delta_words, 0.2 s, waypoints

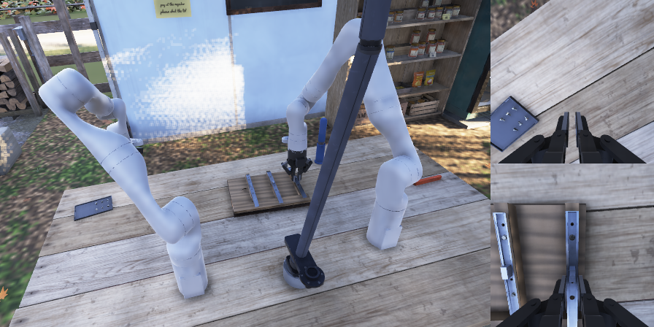R 179 769 1026, 2 100 0, 99 -2 16, 15. L -492 723 975, 3 100 -6, 95 -5 -30, 9. Camera 1596, -3 56 83, 100 5 0

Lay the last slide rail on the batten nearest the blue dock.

R right 0 tipaway 0 close 15 L left 49 down 7 near 4 tipnear 1 ccw 13 tipleft 1 open 1
